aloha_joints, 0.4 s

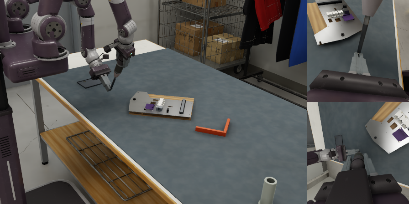R joints 3 14 50 95 73 31 -79, 429 -98 232, 19 49 -85, 20 -87 -45, 36. L joints -4 66 31 84 102 48 -1, 410 -1 65, 9 -74 -67, -99 -12 0, 2. Torso joints 810. Base. Camera -430 -1482 845, 54 71 -45, 80 -59 2
[-0.071, 1.147, 0.545, 1.466, 1.776, 0.844, -0.022, 0.02, 0.053, 0.252, 0.872, 1.655, 1.277, 0.547, -1.379, 0.38, 0.810, 0.000, 0.000, 0.000]

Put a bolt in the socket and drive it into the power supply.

[-0.073, 1.147, 0.544, 1.466, 1.776, 0.844, -0.019, 0.18, 0.056, 0.253, 0.875, 1.652, 1.282, 0.554, -1.385, 0.28, 0.810, 0.000, 0.000, 0.000]
